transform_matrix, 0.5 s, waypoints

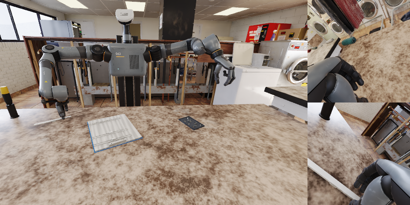R 342 -442 786, 0 0 -100, -88 -47 0, 26, tips 17 26 124, 25 68 125, 6 68 125, -13 40 67. L 588 499 1064, 0 0 -100, -80 -60 0, 25, tips 17 -26 123, 25 -68 125, 6 -68 125, -13 -40 66. Base. Camera 1264 21 1245, -91 15 -38, 15 99 2
right matrix: 0.470 -0.883 -0.001 0.342 -0.883 -0.470 0.001 -0.442 -0.001 0.000 -1.000 0.786; gripper: 0.026; thumb: 0.017 0.026 0.124; index: 0.025 0.068 0.125; middle: 0.006 0.068 0.125; ring: -0.013 0.040 0.067
left matrix: 0.601 -0.799 0.001 0.588 -0.799 -0.601 -0.001 0.499 0.001 0.000 -1.000 1.064; gripper: 0.025; thumb: 0.017 -0.026 0.123; index: 0.025 -0.068 0.125; middle: 0.006 -0.068 0.125; ring: -0.013 -0.040 0.066
base: 0.000 0.000 0.000

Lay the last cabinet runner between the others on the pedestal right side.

right matrix: 0.471 -0.882 0.002 0.342 -0.882 -0.471 0.001 -0.442 0.001 -0.002 -1.000 0.778; gripper: 0.021; thumb: 0.017 0.030 0.124; index: 0.025 0.066 0.125; middle: 0.006 0.065 0.125
left gripper: 0.026; index: 0.026 -0.068 0.125
